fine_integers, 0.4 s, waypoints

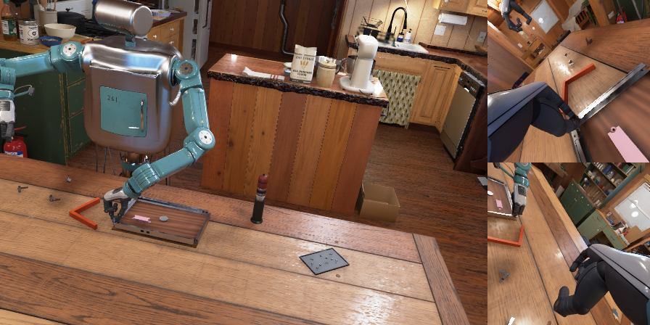R 464 -265 243, 0 -1 -100, 87 49 0, 21, tips 16 21 107, 17 72 107, 6 43 74. L 510 133 45, 0 -5 -100, -1 100 -5, 0, tips 15 -36 125, 16 -56 126, 7 -45 64. Base. Camera 1674 671 911, -89 -9 -44, -16 98 12
46411,-26546,24276,15826,27023,-131,2140,1646,2137,10658,1676,7229,10741,640,4325,7374,50980,13317,4544,94,-31359,804,0,1488,-3582,12455,1601,-5604,12621,654,-4467,6440,0,0,0

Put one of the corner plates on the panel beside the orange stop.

46427,-26546,24269,15827,27024,-133,2184,1609,2149,10580,1674,7233,10736,641,4339,7327,50994,13330,4500,94,-31356,803,1204,1478,-2670,12449,1503,-6666,12509,654,-4367,6840,-1,4,0
